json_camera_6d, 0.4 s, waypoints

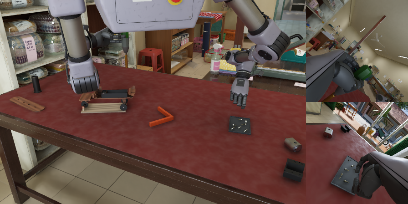R 422 26 1242, 1 90 43, -36 40 -84, 5, tips 15 32 109, 22 61 110, 5 44 74, -11 40 66, -27 38 60. L -137 -317 1210, 100 6 -5, -8 61 -79, 27, tips 15 -25 124, 22 -67 125, 5 -67 125, -13 -66 122, -31 -61 109. Base. Camera 1391, -1 -90 -43
{"right": {"position": [0.422, 0.026, 1.242], "rotation": [0.932, 0.151, -0.330, -0.363, 0.402, -0.841], "gripper": 0.005, "thumb": [0.015, 0.032, 0.109], "index": [0.022, 0.061, 0.110], "middle": [0.005, 0.044, 0.074], "ring": [-0.011, 0.040, 0.066], "little": [-0.027, 0.038, 0.060]}, "left": {"position": [-0.137, -0.317, 1.210], "rotation": [0.014, -0.791, -0.611, -0.080, 0.608, -0.790], "gripper": 0.027, "thumb": [0.015, -0.025, 0.124], "index": [0.022, -0.067, 0.125], "middle": [0.005, -0.067, 0.125], "ring": [-0.013, -0.066, 0.122], "little": [-0.031, -0.061, 0.109]}, "base": [0.000, 0.000, 0.000]}

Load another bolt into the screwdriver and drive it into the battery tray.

{"right": {"position": [0.421, 0.046, 1.251], "rotation": [0.937, 0.145, -0.319, -0.350, 0.405, -0.845], "gripper": 0.005, "thumb": [0.015, 0.032, 0.108], "index": [0.022, 0.061, 0.109], "middle": [0.005, 0.044, 0.074], "ring": [-0.011, 0.040, 0.066], "little": [-0.027, 0.038, 0.059]}, "left": {"position": [-0.137, -0.317, 1.210], "rotation": [0.014, -0.791, -0.612, -0.080, 0.609, -0.789], "gripper": 0.012, "thumb": [0.020, -0.057, 0.113], "index": [0.021, -0.047, 0.119], "middle": [0.005, -0.058, 0.121], "ring": [-0.015, -0.063, 0.121], "little": [-0.033, -0.060, 0.109]}, "base": [0.000, 0.000, 0.000]}
